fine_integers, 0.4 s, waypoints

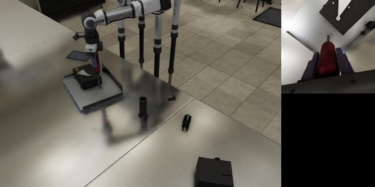R 694 125 195, -1 0 -100, -87 -50 1, 36. Base. Camera 1429 884 856, -64 -42 -64, -55 83 0
69440,12524,19486,27183,-15693,-206,3567,0,0,0

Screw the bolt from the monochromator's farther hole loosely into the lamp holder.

69607,12496,19661,27185,-15692,-207,10,-6,-10,-1
